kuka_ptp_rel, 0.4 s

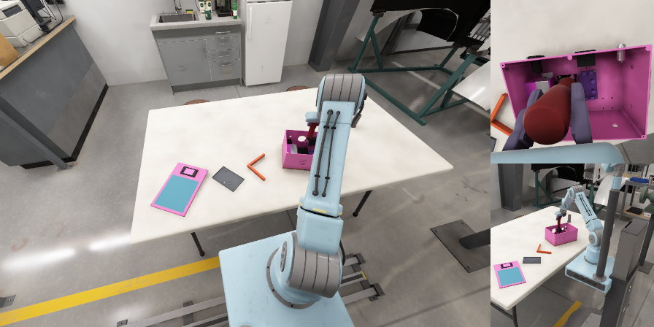R joints 28 52 -13 78 25 37 127, 638 -374 973, 39 -12 -91, -28 -96 0, 34. Torso joints 586. Base. Camera 14 165 1568, 61 -16 -78, -25 -97 0

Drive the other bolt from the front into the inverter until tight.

PTP_REL {A1 0.08, A2 0.38, A3 0.16, A4 -0.04, A5 0.28, A6 -0.41, A7 -0.09}
GRIP(0.0)
